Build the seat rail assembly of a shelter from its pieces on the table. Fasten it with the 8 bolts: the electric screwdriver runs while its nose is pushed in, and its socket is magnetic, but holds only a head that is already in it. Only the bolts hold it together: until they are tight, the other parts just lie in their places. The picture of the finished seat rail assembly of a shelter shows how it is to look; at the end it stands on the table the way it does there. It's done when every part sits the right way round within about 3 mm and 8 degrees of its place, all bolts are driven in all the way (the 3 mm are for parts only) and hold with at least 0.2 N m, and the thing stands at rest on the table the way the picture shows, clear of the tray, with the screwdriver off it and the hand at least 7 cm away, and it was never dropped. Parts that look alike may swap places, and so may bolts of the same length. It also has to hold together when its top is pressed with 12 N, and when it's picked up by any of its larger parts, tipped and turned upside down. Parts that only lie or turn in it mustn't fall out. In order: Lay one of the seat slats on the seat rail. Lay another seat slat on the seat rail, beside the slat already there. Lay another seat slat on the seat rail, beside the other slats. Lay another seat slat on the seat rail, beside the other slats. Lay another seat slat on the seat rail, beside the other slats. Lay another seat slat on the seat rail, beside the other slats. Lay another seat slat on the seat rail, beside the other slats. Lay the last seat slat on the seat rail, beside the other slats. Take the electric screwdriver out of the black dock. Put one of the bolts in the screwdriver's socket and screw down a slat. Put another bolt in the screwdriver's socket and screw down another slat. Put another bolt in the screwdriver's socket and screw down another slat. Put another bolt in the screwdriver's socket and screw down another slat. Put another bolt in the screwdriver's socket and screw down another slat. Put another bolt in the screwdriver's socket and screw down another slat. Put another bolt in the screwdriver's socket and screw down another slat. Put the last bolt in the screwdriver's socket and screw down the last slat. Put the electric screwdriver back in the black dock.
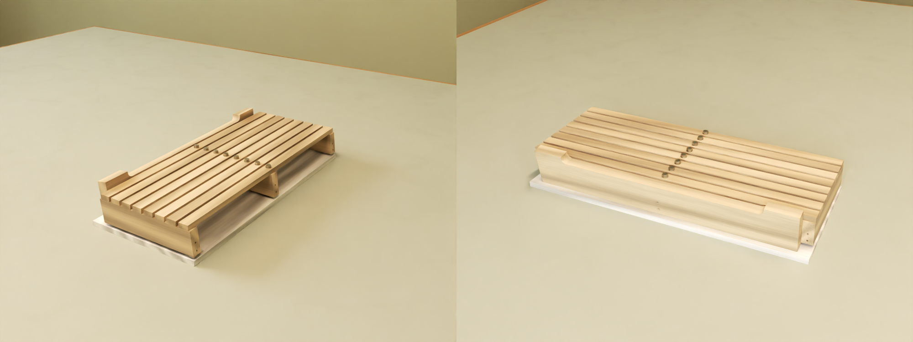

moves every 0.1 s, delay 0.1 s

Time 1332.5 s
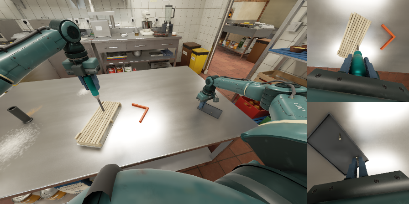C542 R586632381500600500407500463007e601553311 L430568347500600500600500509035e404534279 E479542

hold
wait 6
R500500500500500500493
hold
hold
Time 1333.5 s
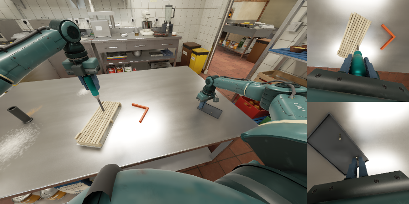C542 R586632381500600499407500463004e601553311 L430568347500600500600500509035e404534279 E479542

hold
hold
hold
hold
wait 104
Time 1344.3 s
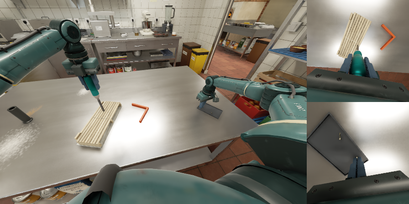C542 R586632381500600499407500463002e601553311 L430568347500600500600500509035e404534279 E479542

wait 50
L501499500
R501496499 L505499500
R500491499 L511500501
R498483499500501501500 L521500502
R495478499499503502500 L529500504
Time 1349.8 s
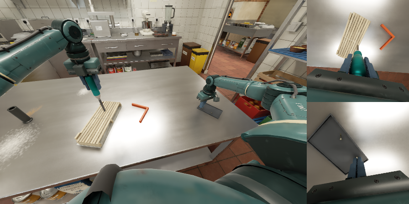C542 R586631380500600500407500463002e602552310 L432569347500600500600500509035e405534280 E479542

R486478496499507505500 L534499505
R475482493498511508500 L534498504
R461488490497516512500 L527497503
R451493489495519515500 L517498503
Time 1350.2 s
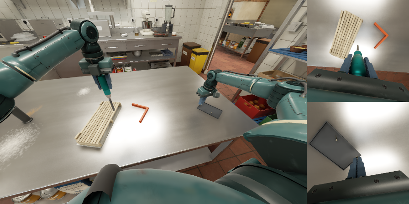C542 R580622379493600499404493472002e604549309 L445569349500600500600500509035e413534284 E479542

R446497488494521516500 L508498502
R445498488493522517500e499502501
R445498487491522517500
R445497486490521517500
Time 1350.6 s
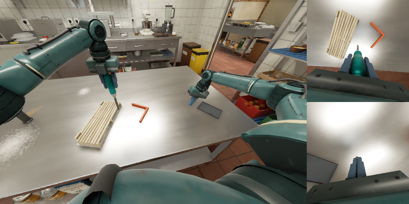C542 R558620374470595496405470503002e604550308 L450568350500600500600500509035e417534285 E479542

R445497485489520517500
R445496485488520517500
R446495486486520516500
R447494486485519516500e493507505
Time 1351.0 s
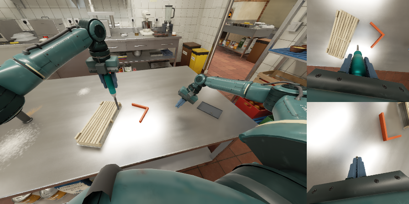C542 R535619368446584495421452537002e603553309 L450568350500600500600500509035e417534285 E479542

R447495487484517516500
R447496487483516516500
R447496488482515516500
R448495488481514516500
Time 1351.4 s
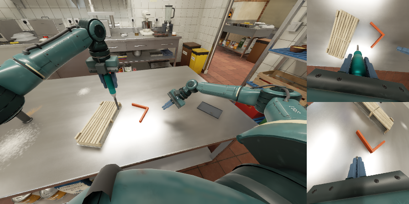C542 R512616362427568493446449567002e599557311 L450568350500600500600500509035e417533285 E479542

R448494488480513515500
R449494488480512515500e481518506
R449494488479511515500
R448495487478510515500e475533499
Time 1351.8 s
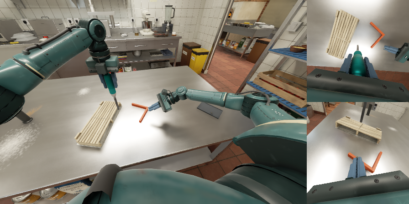C542 R490614357412547492471462588002e591565314 L450568350500600500600500509035e417533285 E479542

R449495487478508515500e471542493
R452495488479507514500e469541491
R458495491484505511500
R464496493488503508500e473524494
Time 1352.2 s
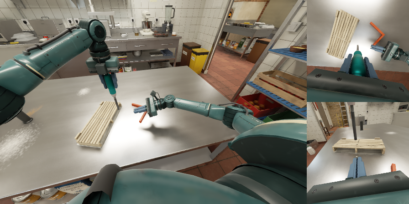C542 R468612352403525491488489599002e579581313 L450568350500600500600500509035e417534285 E479542

R472497496493502505500
R479499497
R487499499
R493499499
